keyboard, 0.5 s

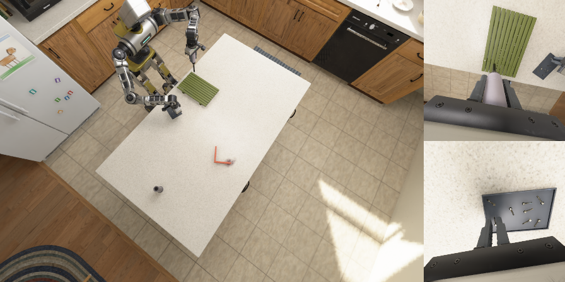R -243 1336 659, 0 100 0, -66 0 75, 10. L -99 1069 972, 0 100 -1, -59 0 -81, 34. Base. Camera 1364, 3 95 30, 100 -4 0

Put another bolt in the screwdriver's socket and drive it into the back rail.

R> a1 f13 w1 e2 L> x10
